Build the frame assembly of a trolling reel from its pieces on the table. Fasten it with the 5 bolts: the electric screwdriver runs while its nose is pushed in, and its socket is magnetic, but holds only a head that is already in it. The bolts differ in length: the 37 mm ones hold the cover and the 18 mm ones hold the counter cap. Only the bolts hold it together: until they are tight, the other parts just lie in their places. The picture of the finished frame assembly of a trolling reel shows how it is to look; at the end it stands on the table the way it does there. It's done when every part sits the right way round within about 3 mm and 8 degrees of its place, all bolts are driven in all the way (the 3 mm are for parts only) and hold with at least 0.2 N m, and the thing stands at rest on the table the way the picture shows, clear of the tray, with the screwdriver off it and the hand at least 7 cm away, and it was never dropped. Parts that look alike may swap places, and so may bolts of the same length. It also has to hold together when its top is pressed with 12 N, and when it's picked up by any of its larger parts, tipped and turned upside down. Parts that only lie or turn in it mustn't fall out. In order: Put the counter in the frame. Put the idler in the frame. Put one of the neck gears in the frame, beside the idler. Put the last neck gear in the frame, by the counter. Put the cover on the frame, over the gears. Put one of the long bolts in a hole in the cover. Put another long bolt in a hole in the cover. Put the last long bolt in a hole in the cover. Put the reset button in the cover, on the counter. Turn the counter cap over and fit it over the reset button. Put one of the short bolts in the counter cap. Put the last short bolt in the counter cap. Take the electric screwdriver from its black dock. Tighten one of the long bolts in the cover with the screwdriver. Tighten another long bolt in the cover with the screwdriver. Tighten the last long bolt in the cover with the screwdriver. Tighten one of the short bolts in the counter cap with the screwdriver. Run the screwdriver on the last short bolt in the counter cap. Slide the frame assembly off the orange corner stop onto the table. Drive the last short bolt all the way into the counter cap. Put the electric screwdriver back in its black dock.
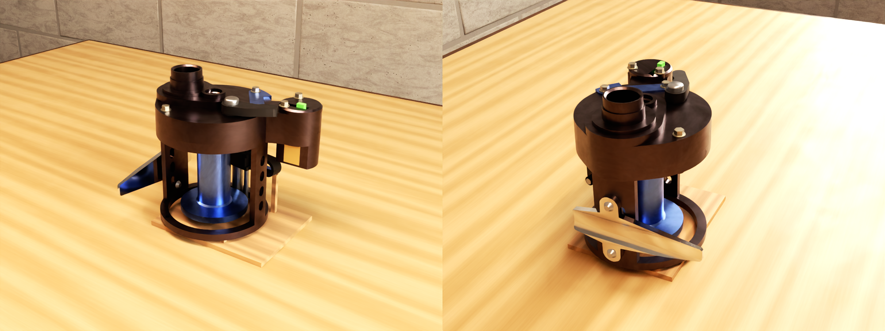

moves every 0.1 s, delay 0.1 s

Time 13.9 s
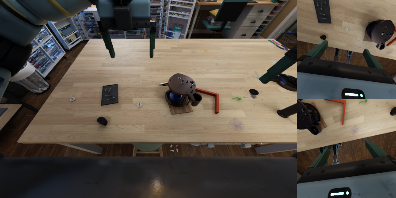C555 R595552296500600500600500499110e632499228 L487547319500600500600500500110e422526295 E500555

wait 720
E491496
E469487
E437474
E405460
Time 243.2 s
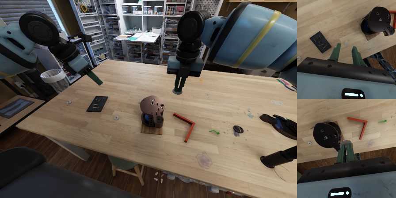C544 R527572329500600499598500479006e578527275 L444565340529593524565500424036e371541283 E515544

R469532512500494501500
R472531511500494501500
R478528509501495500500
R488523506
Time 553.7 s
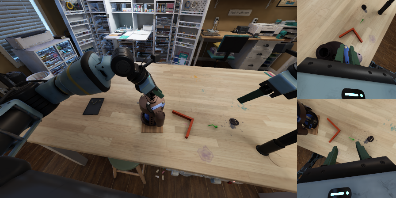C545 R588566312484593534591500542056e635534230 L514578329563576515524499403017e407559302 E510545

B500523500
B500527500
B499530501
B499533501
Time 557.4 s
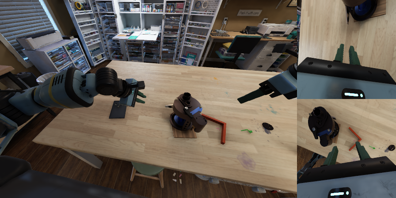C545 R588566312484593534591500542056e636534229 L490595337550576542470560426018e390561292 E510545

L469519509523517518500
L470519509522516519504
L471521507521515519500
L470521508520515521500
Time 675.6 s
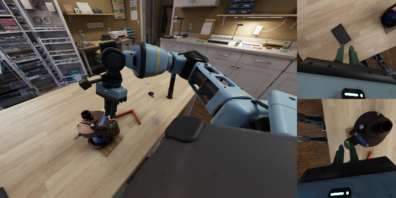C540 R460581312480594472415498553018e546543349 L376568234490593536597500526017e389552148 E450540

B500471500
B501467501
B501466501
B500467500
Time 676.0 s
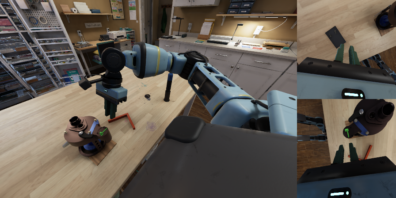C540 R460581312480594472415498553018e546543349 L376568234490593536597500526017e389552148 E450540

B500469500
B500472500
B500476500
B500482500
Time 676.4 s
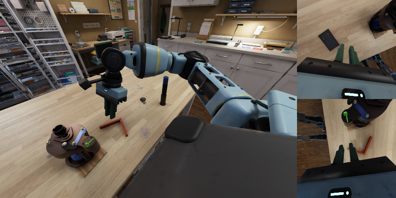C541 R460581312480594472415498553018e545543348 L376568234490593536597500526017e389552147 E450540

B500488500
B500494500
hold
hold
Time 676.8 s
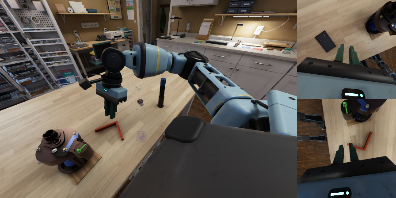C541 R460581312480594472415498553018e544543347 L376568234490593536597500526017e388552146 E450540

hold
hold
hold
hold
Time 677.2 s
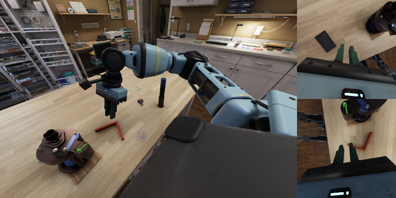C540 R460581312480594472415498553018e544543347 L376568234490593536597500526017e388552146 E450540

hold
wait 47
R500501501500500500507
R502504507501502498500
R504509516502504496513
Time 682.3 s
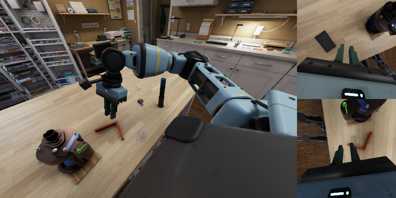C540 R460582314481594473416499554025e545543348 L376568234490593536597500526017e388552147 E450540

R506515527502507493500
R508520535503509491500
R510521540504510490500
R512521541505510489504
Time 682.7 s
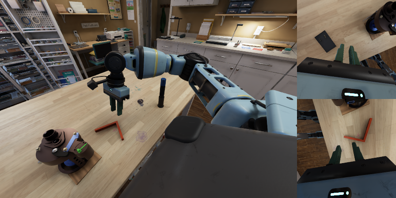C540 R464590328490597478424507564035e546545348 L376568234490593536597500526017e388552146 E450540

R512520540505510490500e499500500
R511518536505509491514
R508514530505508493500
R507513524504507494500
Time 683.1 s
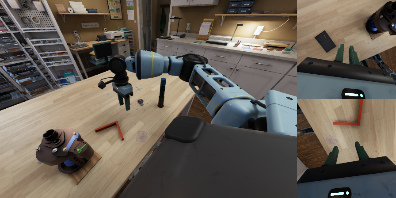C540 R468598343501599486435512575053e545546348 L376568234490593536597500526017e388552146 E450540

R507515528505508493500
R508518534506509492509
R508519534506509492500
R507517532506508493500e490501499
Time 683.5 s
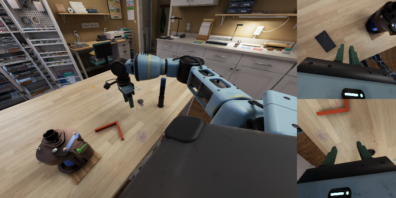C540 R472605357511599492446512584062e542548347 L376568234490593536597500526017e388552146 E450540

R508517533506508493500
R509518536507509493500
R510520539508510492500
R510520540509511492505
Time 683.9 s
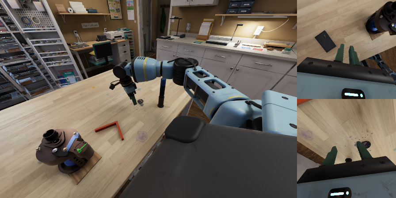C540 R476613373522598500460509591062e536550347 L376568234490593536597500526017e388552146 E450540

R509519538509510493500
R508517536508509494500
R507514528507507495500
R504510518505504497500
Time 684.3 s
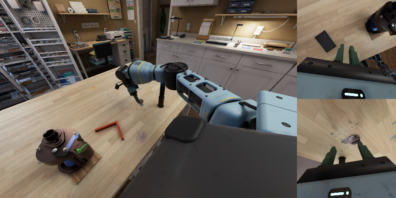C540 R480621388532595507474502596067e527554344 L376568234490593536597500526017e388552146 E450540

R502506509503502498500
hold
R500500501500500500503
hold
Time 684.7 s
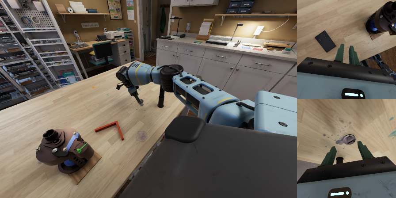C540 R481622390533594508475500597068e525555343 L376568234490593536597500526017e388552147 E450540

R499500500500500500497
hold
hold
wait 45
R502504503500499500500
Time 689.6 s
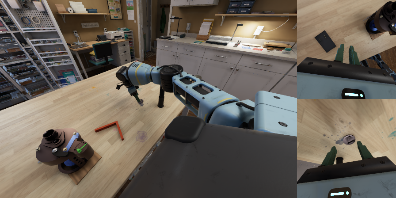C540 R480622390533594508475500597065e525555343 L376568234490593536597500526017e388552146 E450540

R505509507501498500500
R507513508501498500500e502502500
R507515507500498500500
R506514505
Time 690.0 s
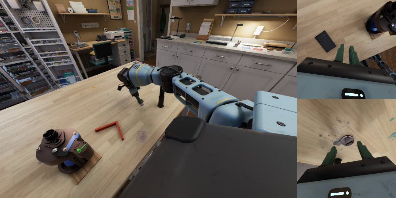C540 R483626393533594510473500596065e525557343 L376568234490593536597500526017e388552146 E450540

R505513502
R504511502
R503510501
R502507500
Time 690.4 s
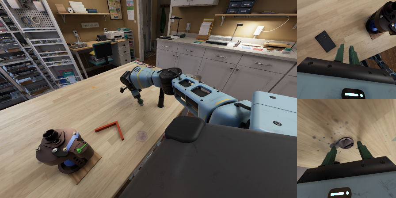C540 R485632394533594510472500596065e525560343 L376568234490593536597500526017e388552146 E450540

hold
hold
hold
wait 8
R500500501500500500497
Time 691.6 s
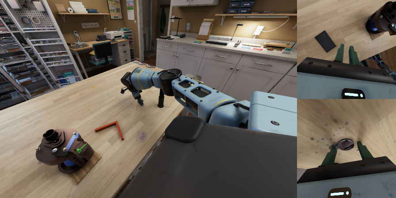C540 R485633394533594510472500596064e525560343 L376568234490593536597500526017e388552146 E450540

hold
R500500500500500500497
hold
R501500500501500500497
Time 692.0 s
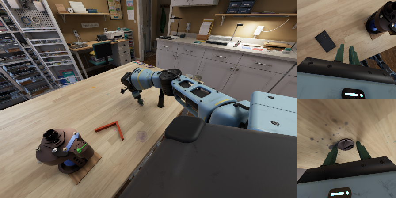C540 R485633394533594510472500596059e525560343 L376568234490593536597500526017e388552146 E450540

hold
R500500500500500500497
hold
R500500500500500500497
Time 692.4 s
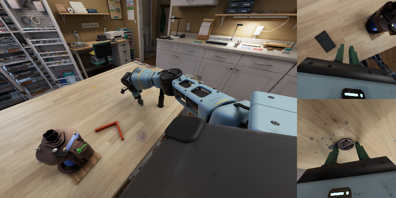C540 R485633395533594510472499596053e526560343 L376568234490593536597500526017e388552146 E450540

hold
R500500500500500500497
hold
R500500500500500500497
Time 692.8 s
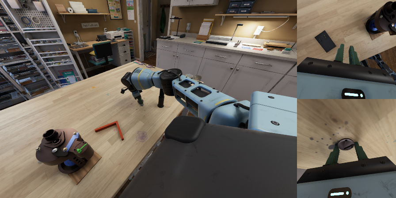C540 R485633395533594510472499596048e526560343 L376568234490593536597500526017e388552146 E450540

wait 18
R500499500 L501500501500500499509
R500491500 L507499507502497495500
R499481499499500501500 L514498516504493489509
R496474491496501504500 L523497525505489481500
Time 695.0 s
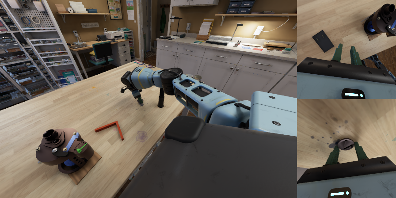C540 R485629394532594510472499596048e527558344 L379567238496592539595491530034e388552149 E450540

R491471481492503506500 L530495531507486475500
R487472472488504509500 L534494534507485472500
R483474464485505512500e517489505 L534494535506485471513e498508520
R483475460483506514500 L529495531504488475500
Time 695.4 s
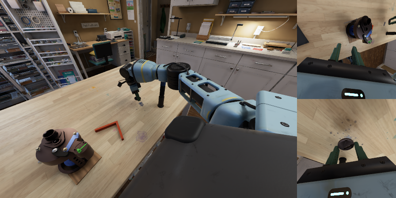C540 R480616383519598493477511597048e534552346 L393565252523584549574452547047e386555158 E450540

R483474459482506514500 L524495525502491480504
R482474458482506514500 L525494526501491478500
R481476458482506513500 L528493530500490474500
R480475459482506513500e514500501 L531492534499490471500
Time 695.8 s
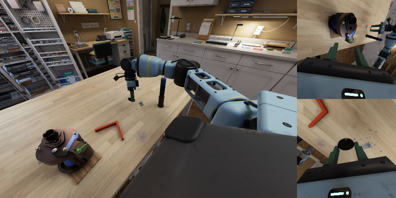C540 R471605365497595467481531593048e542552347 L404562265543572555545430555051e386559167 E450540

R480474460482506513500 L532491535498491469511
R481472460482506514500 L529491531497492472500
R483473459482506514500 L526493527496494476500
R484471459482506513500 L527492528495496474500
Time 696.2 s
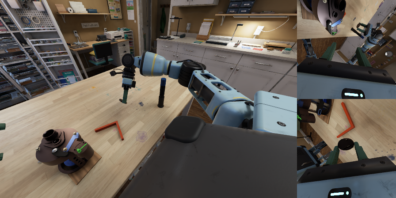C540 R463593347476581446480550584048e548553348 L417558278563552558507422563062e388565178 E450540

R483470459482505513500e514504500 L530492531493496470500e508514527
R483470462482505513500 L530492532492497469500
R483470463482506513500 L528492529492498471500
R483471463481506513500 L521493523494499478500
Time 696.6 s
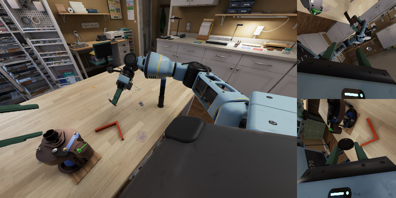C540 R456580330457558431475566571048e554556347 L430555292578527556471436571062e392572191 E450540

R482471462481505514500 L514495517496499485500
R481471462482505514500e505511498 L506498509498500492500
R481471461482505513500
R483471463482505512500e498524496
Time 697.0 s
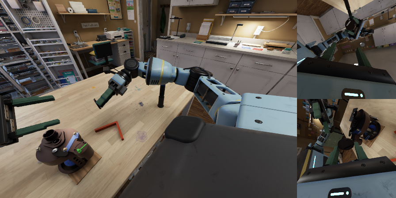C540 R447566311442524422464578551048e556561347 L433554297581517555462444574062e394575196 E450540

R485474467484504511500e495532494
R490480475487504509500e495529493
R494486483491503506500 L500499500
R497493491495501504500e497513496
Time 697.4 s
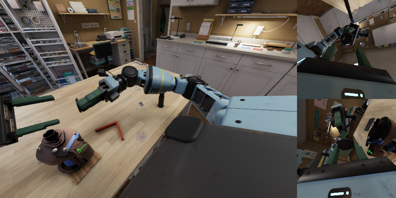C540 R443558302437505423458581541048e554572344 L433553297581517555462444573062e394575195 E450540

hold
hold
hold
R500500500
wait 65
L501500500
L505502502
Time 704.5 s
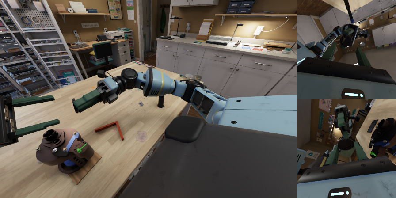C540 R443558301437503423456581539048e553574344 L433553297581517555462444573062e394575195 E450540

L510504506499500501500
L513504508
L514504508
L512504508
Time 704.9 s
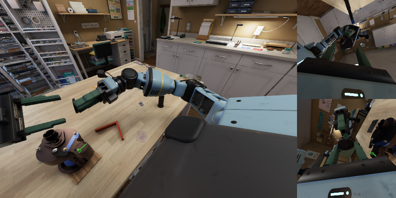C540 R443558301437503423456581539048e553574344 L438555299581519555463444574062e395575198 E450540

L511502508
L509501507
L508501506
L505501503e499497502
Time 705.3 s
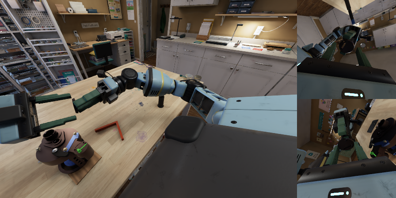C540 R443558301437503423456581539048e553574344 L442556302581519555463444574062e397576201 E450540

hold
hold
L500499500500500501497
hold
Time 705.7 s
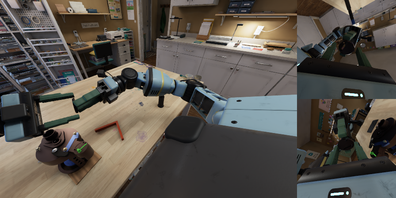C540 R443557301437503423456581539048e553573344 L443556303581519555463444574060e396574201 E450540

L500500500500500500497
hold
L500500500500500500497
hold
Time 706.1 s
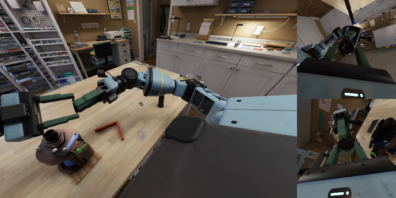C540 R443557301437503423456581539048e553573344 L443556303581519555463444574054e396574201 E450540

L500500500500500500497
hold
L500500500500500500497
hold
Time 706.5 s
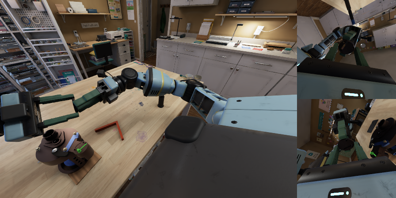C540 R443557301437503423456581539048e553573344 L443556303581519555463444574048e396574201 E450540

L500500500500500500497
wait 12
R500500500500500500517
hold
hold
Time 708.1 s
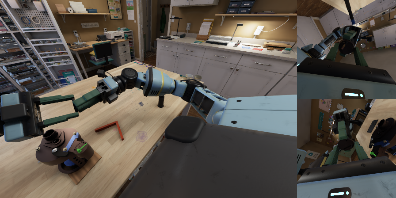C540 R443557301437503423456581539064e553574344 L443556303581519555463444574048e396574201 E450540

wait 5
R501500501
R505500507e504503498
R511500515501500500500e509506497
R516501522503501498500 L494500496499500501500
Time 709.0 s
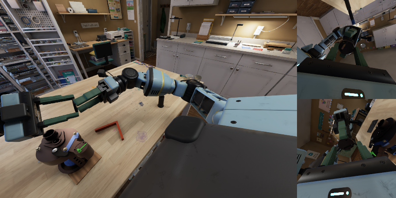C540 R445558303437503423456581539065e555575343 L443556303581519555463444574048e396575201 E450540

R518502526507503496500 L488502491498500504500
R517504528515505492500 L489508489494500513500
R516510528523507488500 L495518490490501521500
R516511529527508486500 L499522492487502525500
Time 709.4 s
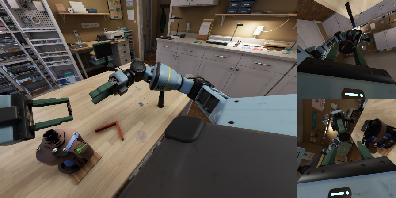C540 R452559315433522429466576555065e564566345 L439559299578533553471444578048e393568198 E450540

R516511529527508484500 L499524491486502527500
R516511529527507484500 L498524491486503527500
R517510530527507484500 L497523490486503527500
R517510531527507484500e499478502 L498522490485503527500
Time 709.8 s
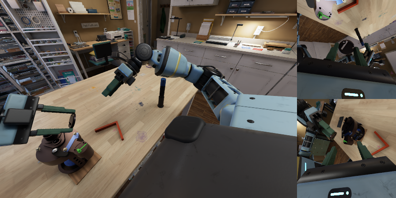C540 R459564328436562454489552585065e567555346 L439569296558571540494455589048e392554203 E450540

R518509531527506483500 L498520490485504527500
R518508530525505483500 L497519490484504527500e512468523
R516506527523504484500e491488502 L496519490484504526500
R513504521518503488500 L496521491485504524500
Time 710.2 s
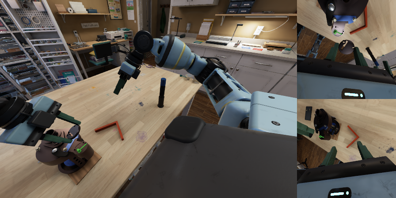C540 R468567341453587488506517598065e564548347 L438578291526595517514479597048e398539212 E450540

R509501515512502492500 L497521493487504520500
R505503507506501495500 L499522495492502513500
L499517498497501506500
L500510499
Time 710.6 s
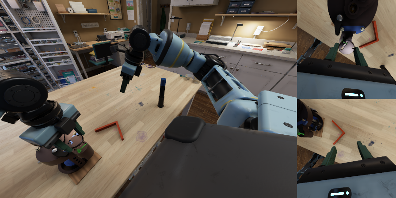C541 R471568347462593504510500600065e563547347 L437587288501600502521498598048e402538218 E450540

hold
R500500500500500500500 L501500500
hold
hold
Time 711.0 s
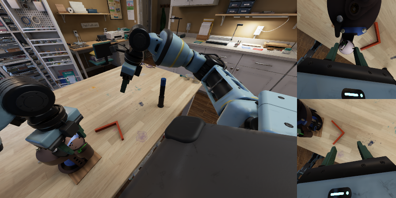C540 R471568347462593504510500600065e563547347 L437589288501600501522499598048e402538218 E450540

hold
E502500
E517501
E545504
E579507
E609509
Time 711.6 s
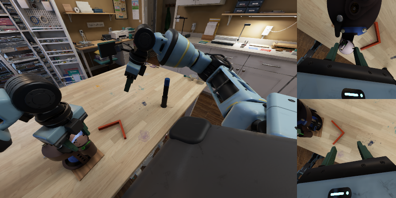C541 R484568349463593508521500598065e576546339 L444589295501600501532499595048e402538229 E456541

E628511
E634511
E624510
E600508
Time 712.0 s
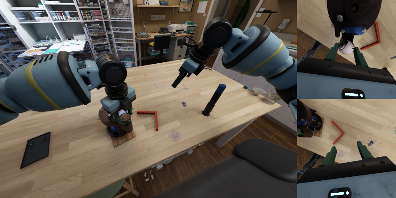C544 R550567339472593526568500573065e623545284 L488588313501600500576499565048e418537279 E488543

E565505
hold
hold
hold
